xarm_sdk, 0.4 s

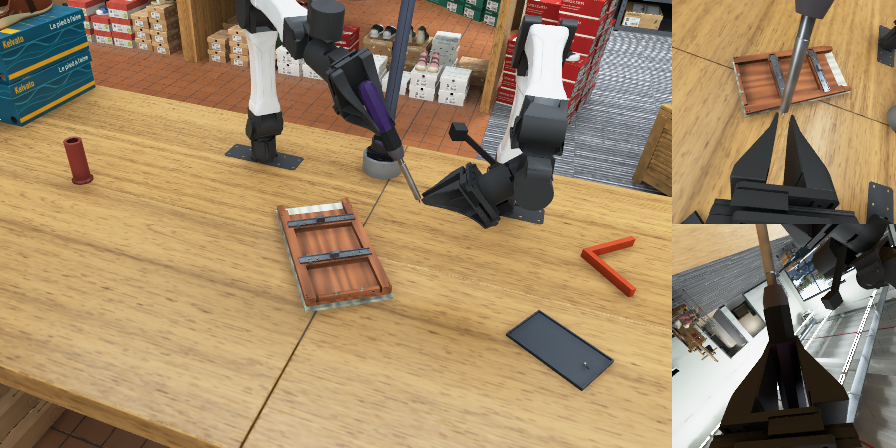R 382 86 312, 61 78 -14, -69 61 39, 27. L 365 176 183, 13 -74 -66, -99 -17 0, 14. Camera 1211 289 725, -77 -26 -59, -34 94 3
right.set_servo_cartesian([381.5, 86.0, 311.9, 109.5, 65.4, 160.0])
right.set_gripper_position(308)
left.set_servo_cartesian([364.7, 175.8, 183.0, 180.0, -48.9, -80.2])
left.set_gripper_position(164)

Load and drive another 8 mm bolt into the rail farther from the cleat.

right.set_servo_cartesian([361.3, 66.1, 291.1, 126.0, 68.6, 176.8])
right.set_gripper_position(191)
left.set_servo_cartesian([365.3, 165.1, 188.0, 200.3, -45.4, -110.3])
